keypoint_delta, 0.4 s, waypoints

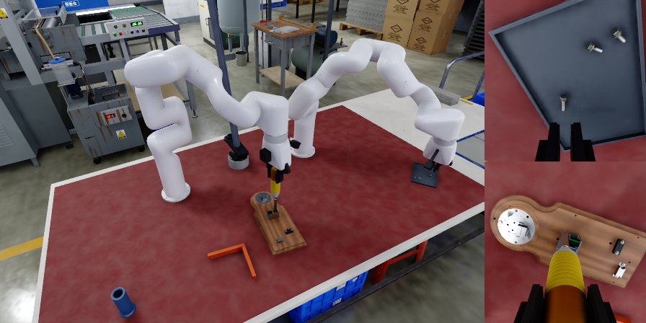R 79 644 779, 1 100 0, 60 0 -80, 34. L 781 802 978, 17 97 15, -65 0 76, 8. Camera 858, -3 60 80, 100 6 0

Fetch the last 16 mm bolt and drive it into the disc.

R499504500509501490493501511 L500500500497500504503500497
